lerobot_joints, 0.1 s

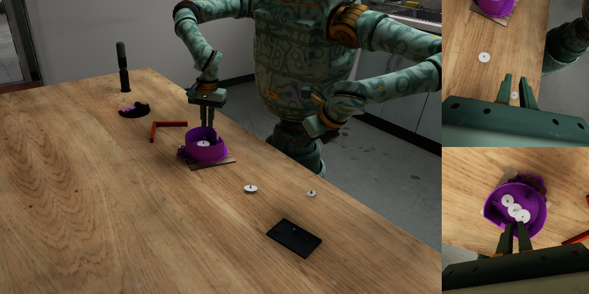R joints 97 1 -106 79 -115 89 15, 473 47 114, 0 0 -100, 61 -79 0, 11. L joints -26 88 21 113 139 -81 125, 365 359 160, -2 -54 -84, -100 2 1, 16. Torso joints 296. Base. Camera 1037 912 649, -50 -70 -52, -82 57 2
{"right_j1.pos": 97.4, "right_j2.pos": 1.0, "right_j3.pos": -105.6, "right_j4.pos": 79.5, "right_j5.pos": -114.9, "right_j6.pos": 88.7, "right_j7.pos": 14.8, "right_grip.pos": 10, "left_j1.pos": -26.4, "left_j2.pos": 88.4, "left_j3.pos": 21.4, "left_j4.pos": 113.2, "left_j5.pos": 138.6, "left_j6.pos": -80.7, "left_j7.pos": 125.4, "left_grip.pos": 15, "t1.pos": 296.1, "forward.pos": 0.0, "left.pos": 0.0, "turn_left.pos": 0.0}

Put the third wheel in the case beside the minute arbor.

{"right_j1.pos": 96.8, "right_j2.pos": 1.0, "right_j3.pos": -105.5, "right_j4.pos": 79.4, "right_j5.pos": -115.4, "right_j6.pos": 88.7, "right_j7.pos": 14.9, "right_grip.pos": 10, "left_j1.pos": -5.0, "left_j2.pos": 85.0, "left_j3.pos": 0.1, "left_j4.pos": 113.4, "left_j5.pos": 135.3, "left_j6.pos": -83.8, "left_j7.pos": 126.6, "left_grip.pos": 15, "t1.pos": 299.6, "forward.pos": 0.0, "left.pos": 0.0, "turn_left.pos": 0.0}
